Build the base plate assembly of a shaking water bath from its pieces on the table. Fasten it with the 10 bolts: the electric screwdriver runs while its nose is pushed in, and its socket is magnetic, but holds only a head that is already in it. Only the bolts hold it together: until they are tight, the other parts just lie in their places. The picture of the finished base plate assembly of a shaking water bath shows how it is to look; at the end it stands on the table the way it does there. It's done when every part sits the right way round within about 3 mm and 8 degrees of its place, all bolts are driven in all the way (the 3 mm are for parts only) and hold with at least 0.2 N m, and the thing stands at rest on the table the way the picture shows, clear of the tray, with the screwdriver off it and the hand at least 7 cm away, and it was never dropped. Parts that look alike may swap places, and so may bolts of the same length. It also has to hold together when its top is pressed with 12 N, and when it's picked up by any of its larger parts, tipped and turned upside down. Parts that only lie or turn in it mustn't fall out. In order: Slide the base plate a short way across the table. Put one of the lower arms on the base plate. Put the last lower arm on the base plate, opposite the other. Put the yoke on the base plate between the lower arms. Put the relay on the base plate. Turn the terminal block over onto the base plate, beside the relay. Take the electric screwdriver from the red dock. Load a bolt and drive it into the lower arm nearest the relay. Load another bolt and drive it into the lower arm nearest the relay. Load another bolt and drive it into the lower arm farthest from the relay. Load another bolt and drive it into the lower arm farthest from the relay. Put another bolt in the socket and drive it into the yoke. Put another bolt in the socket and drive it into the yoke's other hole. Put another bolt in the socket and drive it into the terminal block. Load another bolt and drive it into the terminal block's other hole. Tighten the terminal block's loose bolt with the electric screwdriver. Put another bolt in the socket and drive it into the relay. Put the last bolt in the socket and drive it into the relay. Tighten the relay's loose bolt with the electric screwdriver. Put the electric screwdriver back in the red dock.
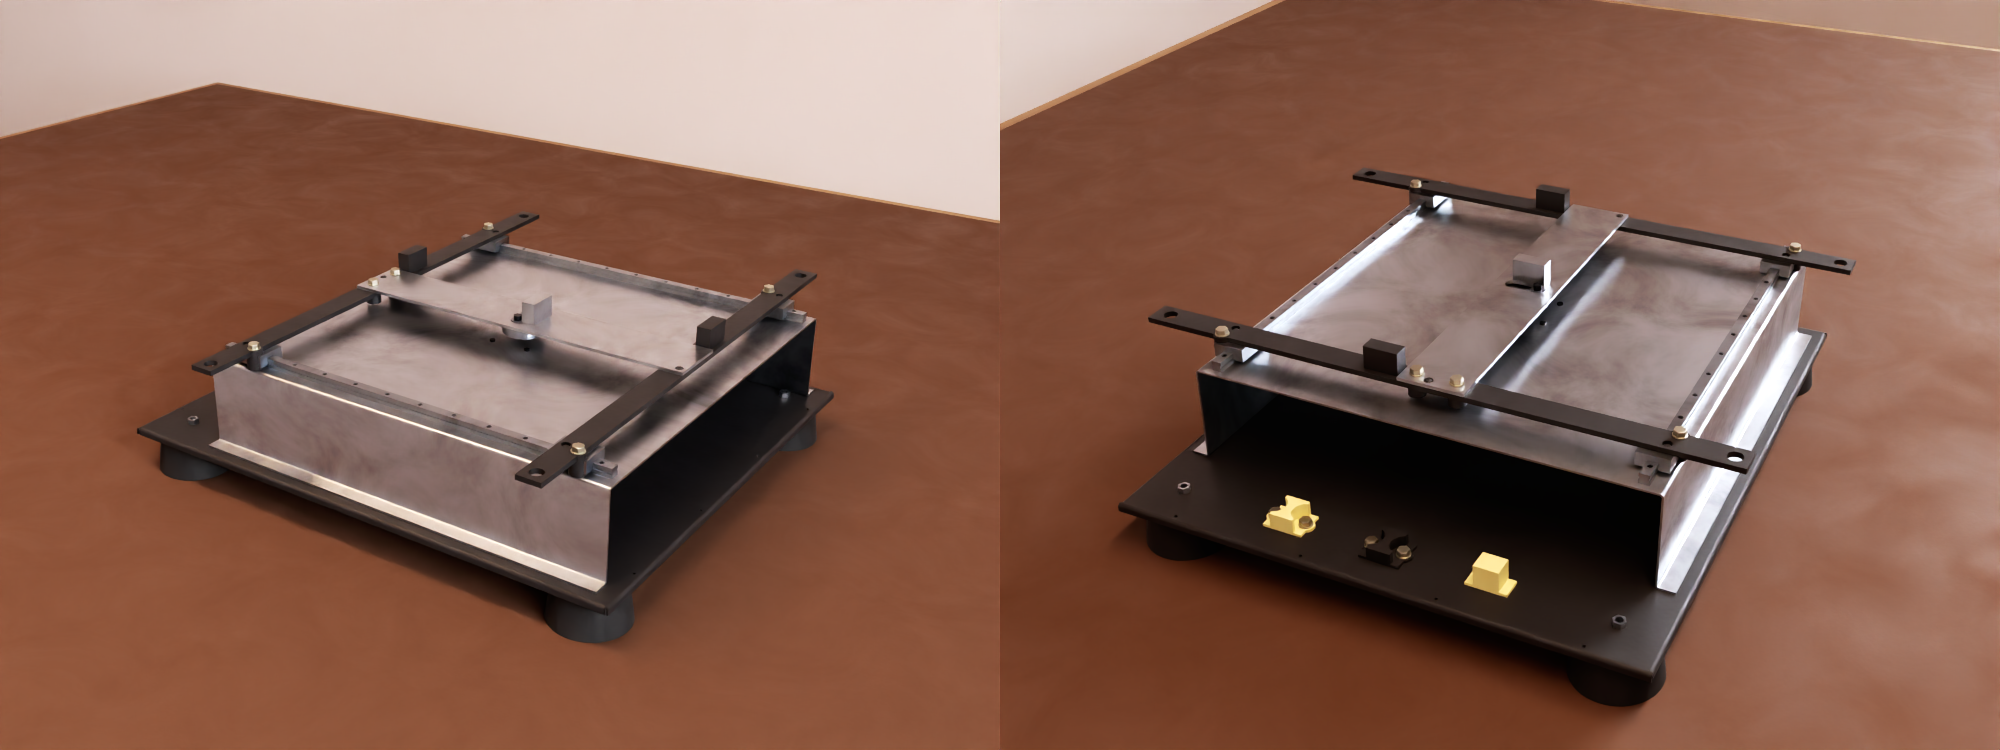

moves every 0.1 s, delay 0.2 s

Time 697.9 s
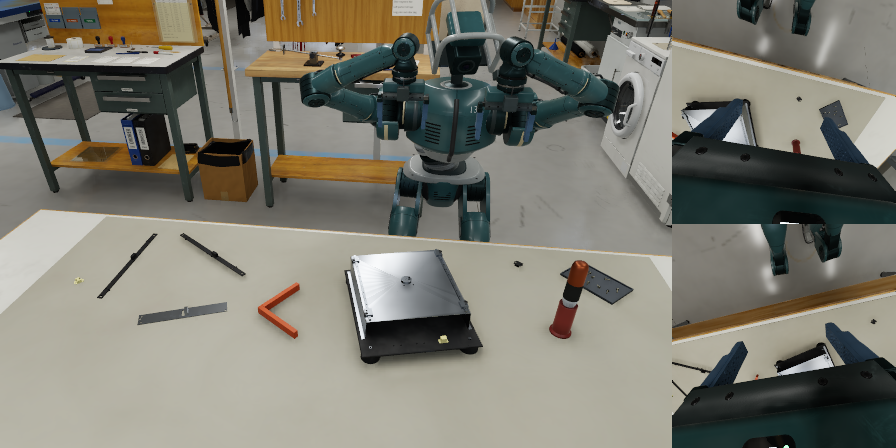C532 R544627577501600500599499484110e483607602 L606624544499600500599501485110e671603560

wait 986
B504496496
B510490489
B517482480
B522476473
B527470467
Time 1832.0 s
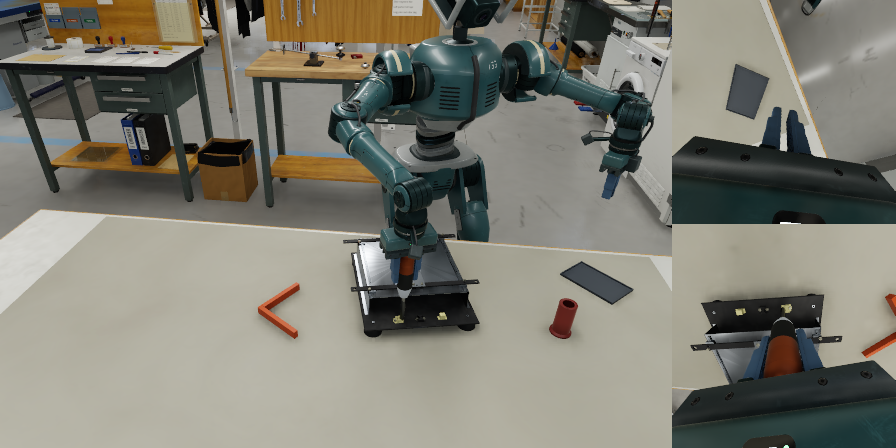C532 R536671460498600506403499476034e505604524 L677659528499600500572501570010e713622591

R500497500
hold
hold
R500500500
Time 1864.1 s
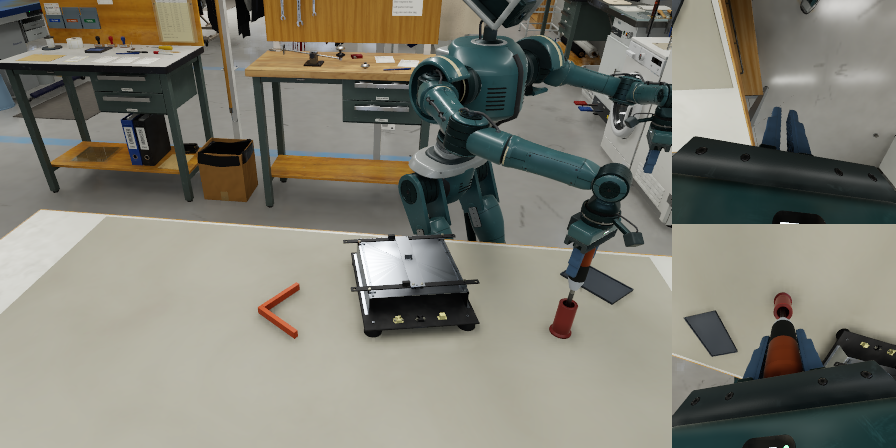C532 R628666456496600505418499443034e570603498 L723659565499600499541501591010e734622637

R500512501
R500510501
R500508500
R500507500
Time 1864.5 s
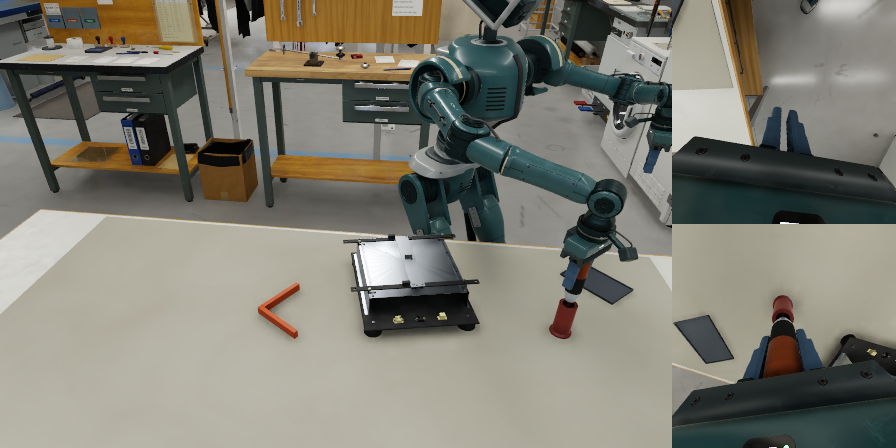C532 R628673456496600505418499443034e570606498 L723659565499600499541501591010e734622637

R500506500
R500506501
R500505500
R500503500
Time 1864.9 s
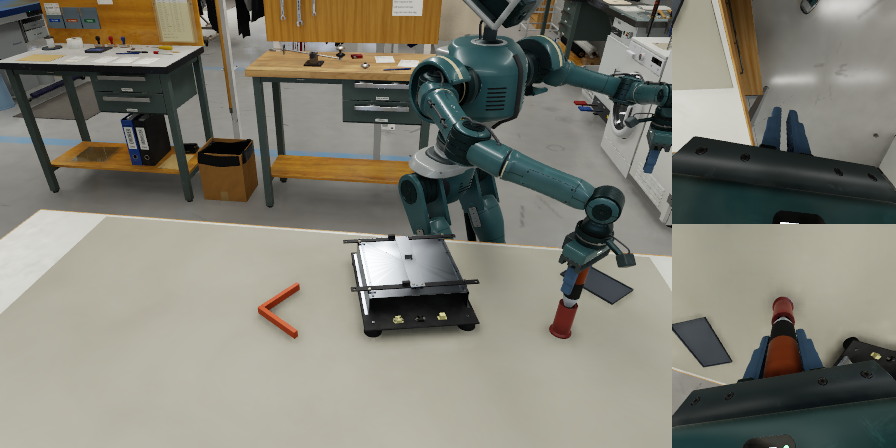C532 R628676456496600505418499443034e571607498 L723659565499600499541501591010e734622637

R500502500
hold
R500501500500501500500
hold
hold
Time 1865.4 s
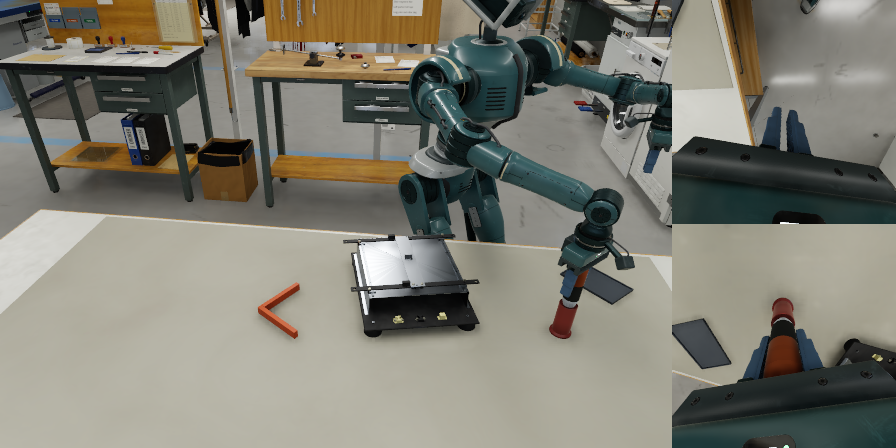C532 R628677456496600504418499443034e571608498 L723659565499600499541501591010e734622637

hold
hold
R500502500500500500522
hold
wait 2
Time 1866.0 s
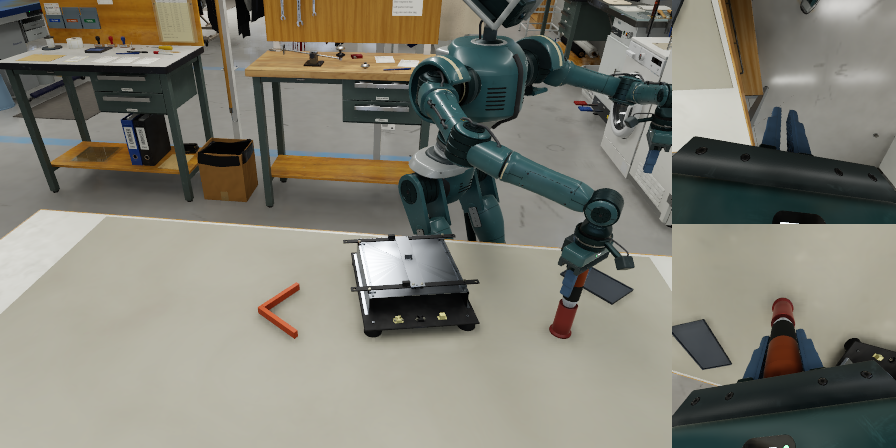C532 R628677456496600504417499444039e571608498 L723659565499600499541501591010e734622637

hold
hold
R500499500
R500497500
R499493500
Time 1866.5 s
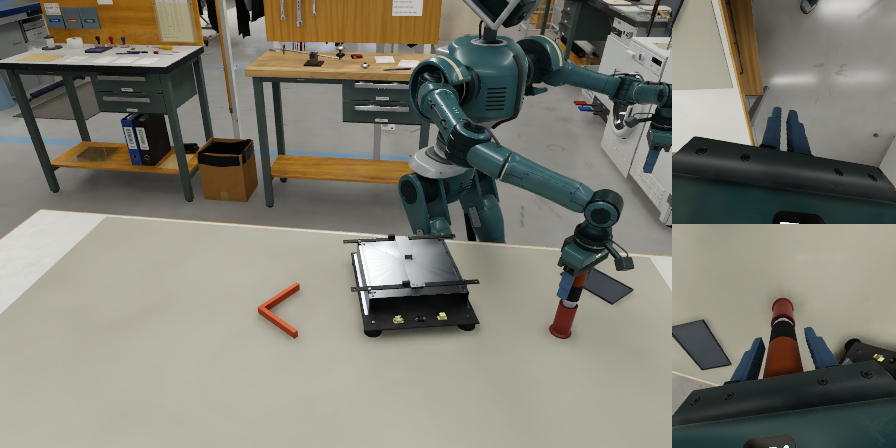C532 R628678456496600504417499444056e571608498 L723659565499600499541501591010e734622637

R499485500
R500477500
R500467499
R500460499
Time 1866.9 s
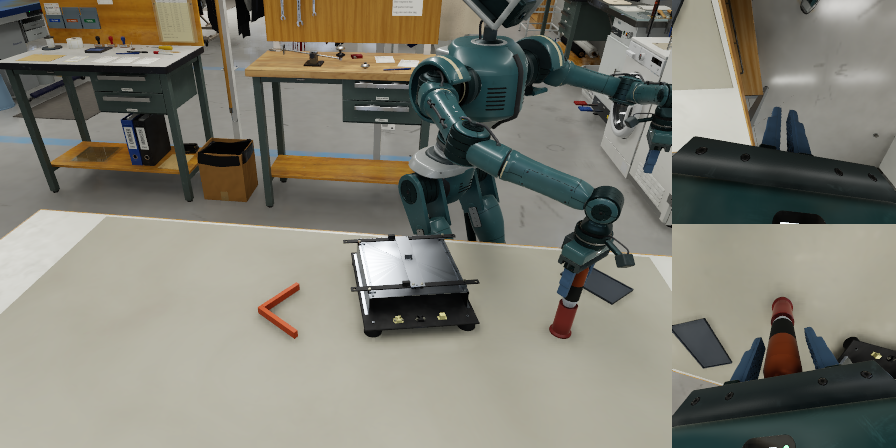C532 R627673456496600504417499444056e570605498 L723659565499600499541501591010e734622637

R499457500
R500459501
R501469501
R502480501
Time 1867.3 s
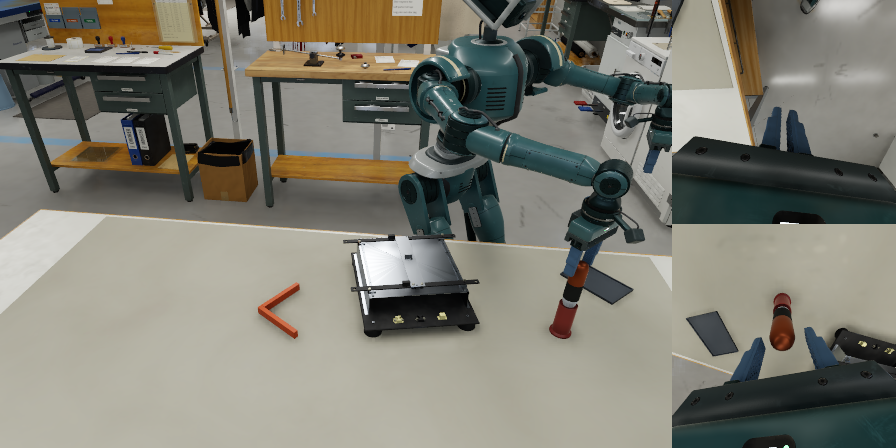C532 R627657455496600504417499444056e569598498 L723659565499600499541501591010e734622637

R501492501
R500497500
hold
hold
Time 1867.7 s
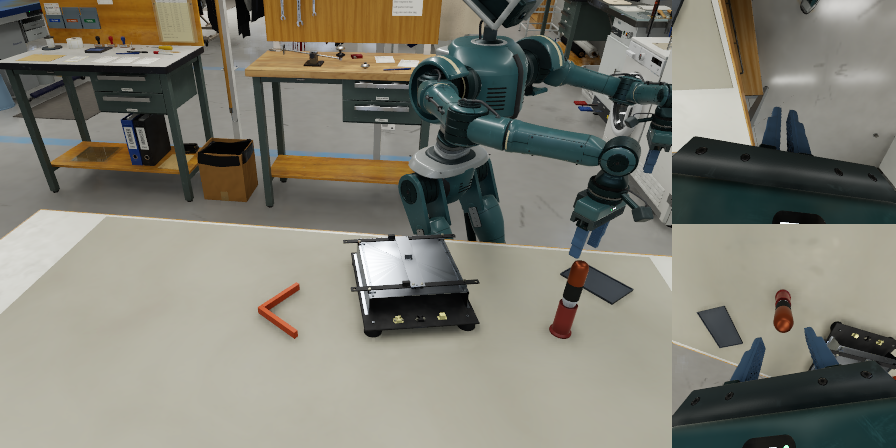C532 R628650456496600504417499444056e569596498 L723659565499600499541501591010e734622637

hold
hold
hold
hold
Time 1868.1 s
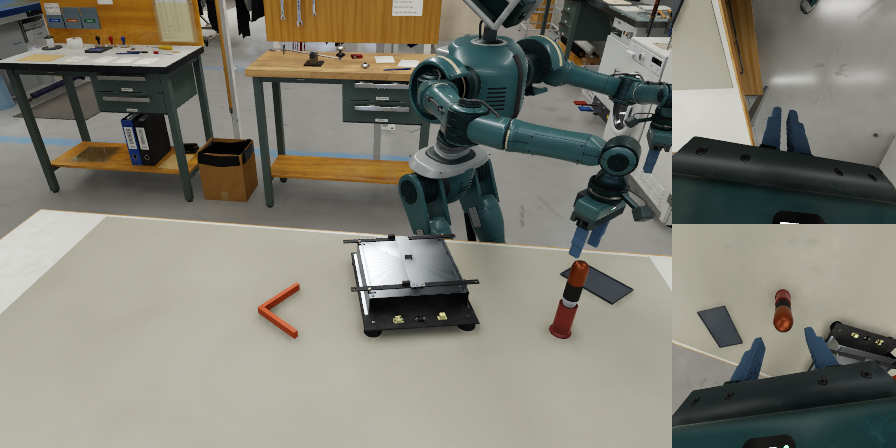C532 R628650456496600504417499444056e569596498 L723659565499600499541501591010e734622637

hold
hold
hold
hold
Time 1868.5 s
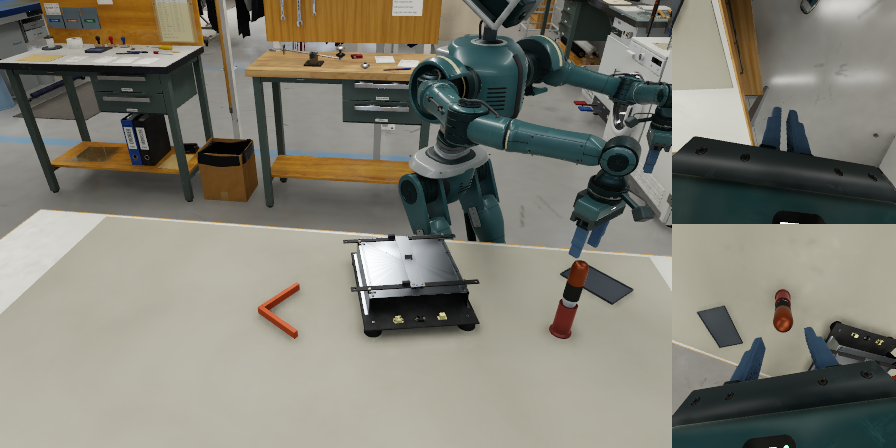C532 R628650456496600504417499444056e569596498 L723659565499600499541501591010e734622637

done
